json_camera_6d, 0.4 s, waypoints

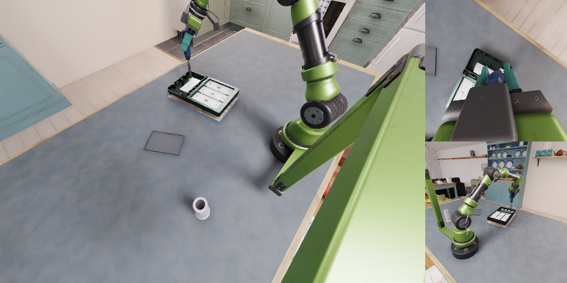R -125 -423 660, -51 49 71, -8 -85 53, 34. Camera 533, 0 -55 -84
{"arm": {"position": [-0.125, -0.423, 0.660], "rotation": [-0.859, -0.213, -0.465, -0.075, -0.846, 0.527], "gripper": 0.034}}

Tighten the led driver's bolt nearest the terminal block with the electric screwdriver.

{"arm": {"position": [-0.125, -0.416, 0.664], "rotation": [-0.859, -0.214, -0.466, -0.076, -0.846, 0.528], "gripper": 0.000}}
